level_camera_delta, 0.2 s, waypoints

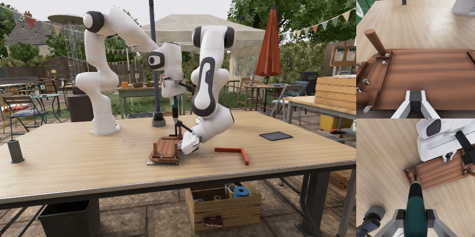R -22 154 954, 1 100 0, -43 1 -90, 31. L -10 346 812, -85 52 8, 9 0 100, 0. Camera 380, -1 25 97, 100 3 0

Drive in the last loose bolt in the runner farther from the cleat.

R501499500499500501490 L500506502501500499501
